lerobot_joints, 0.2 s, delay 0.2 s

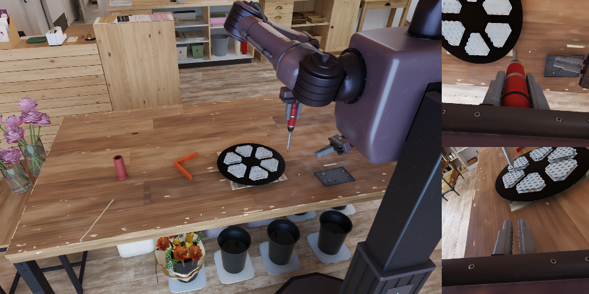R joints 44 41 -91 72 -19 40 -134, 433 -52 862, 1 92 -40, 95 -13 -28, 8. L joints 106 23 -118 102 -66 10 -13, 459 83 1050, 0 0 -100, 0 -100 0, 29. Torso joints 872. Base. Camera -520 563 1644, 80 -16 -58, -20 -98 -1
{"right_j1.pos": 43.5, "right_j2.pos": 41.3, "right_j3.pos": -91.3, "right_j4.pos": 72.2, "right_j5.pos": -18.8, "right_j6.pos": 39.5, "right_j7.pos": -133.8, "right_grip.pos": 7, "left_j1.pos": 106.5, "left_j2.pos": 23.2, "left_j3.pos": -117.8, "left_j4.pos": 102.0, "left_j5.pos": -66.1, "left_j6.pos": 10.2, "left_j7.pos": -12.5, "left_grip.pos": 27, "t1.pos": 871.6, "forward.pos": 0.0, "left.pos": 0.0, "turn_left.pos": 0.0}

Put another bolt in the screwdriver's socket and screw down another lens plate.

{"right_j1.pos": 44.9, "right_j2.pos": 46.1, "right_j3.pos": -89.5, "right_j4.pos": 85.3, "right_j5.pos": -29.6, "right_j6.pos": 15.1, "right_j7.pos": -112.9, "right_grip.pos": 8, "left_j1.pos": 107.2, "left_j2.pos": 34.3, "left_j3.pos": -123.6, "left_j4.pos": 102.5, "left_j5.pos": -63.8, "left_j6.pos": 8.6, "left_j7.pos": -23.7, "left_grip.pos": 0, "t1.pos": 874.9, "forward.pos": 0.0, "left.pos": 0.0, "turn_left.pos": 0.0}
